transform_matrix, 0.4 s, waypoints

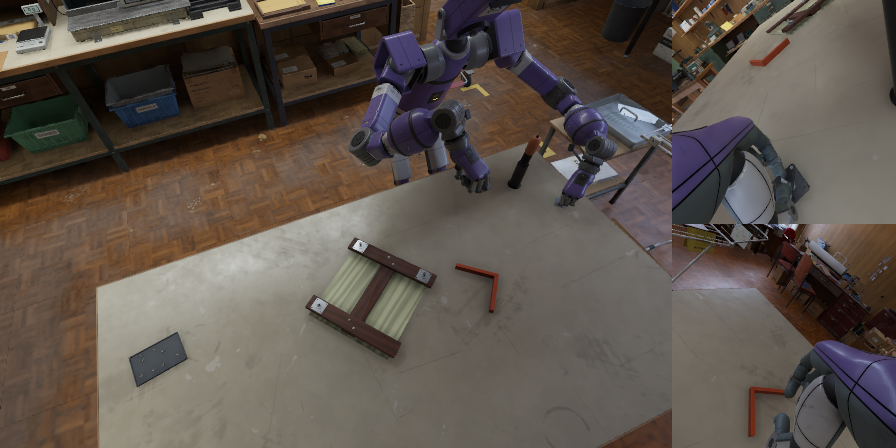R 557 -208 291, 0 0 -100, 94 34 0, 11, tips 18 29 106, 18 66 108, 6 43 74, -10 40 66. L 554 253 3, 0 0 -100, -51 86 0, 0, tips 18 -35 106, 19 -56 108, 7 -44 64, -10 -41 57. Base. Camera 1139 -789 1119, -58 18 -79, 36 93 -5
right matrix: -0.335 0.942 -0.004 0.557 0.942 0.335 -0.002 -0.208 0.000 -0.004 -1.000 0.291; gripper: 0.011; thumb: 0.018 0.029 0.106; index: 0.018 0.066 0.108; middle: 0.006 0.043 0.074; ring: -0.010 0.040 0.066
left matrix: -0.861 -0.508 0.005 0.554 -0.508 0.861 -0.001 0.253 -0.003 -0.003 -1.000 0.003; gripper: 0.000; thumb: 0.018 -0.035 0.106; index: 0.019 -0.056 0.108; middle: 0.007 -0.044 0.064; ring: -0.010 -0.041 0.057
base: 0.000 0.000 0.000

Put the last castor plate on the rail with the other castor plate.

right matrix: -0.336 0.942 -0.004 0.557 0.942 0.336 -0.002 -0.208 0.000 -0.004 -1.000 0.291; gripper: 0.010; index: 0.018 0.065 0.108; ring: -0.010 0.040 0.065
left matrix: -0.843 -0.538 0.000 0.555 -0.538 0.843 0.006 0.251 -0.003 0.005 -1.000 0.038; thumb: 0.018 -0.039 0.105; index: 0.020 -0.053 0.106; middle: 0.007 -0.044 0.063; ring: -0.010 -0.043 0.056
